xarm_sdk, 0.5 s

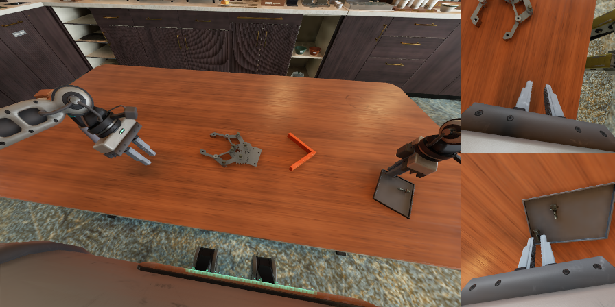R 466 -504 790, 10 -5 -99, -86 49 -12, 12. L 360 302 863, 0 -43 -90, -100 0 0, 24. Base. Head 8 52. Camera 114 10 1245, 61 8 -79, 14 -99 0
right.set_servo_cartesian([465.8, -504.4, 790.4, -173.3, 0.2, -119.7])
right.set_gripper_position(93)
left.set_servo_cartesian([360.2, 301.9, 863.1, -179.9, -25.2, -90.0])
left.set_gripper_position(187)
base.move(0.0, 0.0, 0.0)
head.move(7.9, 52.1)

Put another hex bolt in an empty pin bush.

right.set_servo_cartesian([466.1, -505.3, 779.9, -173.2, 0.2, -119.6])
left.set_servo_cartesian([360.2, 302.0, 863.1, -179.9, -25.2, -90.0])
base.move(-0.1, 0.0, 0.0)
head.move(7.9, 52.0)
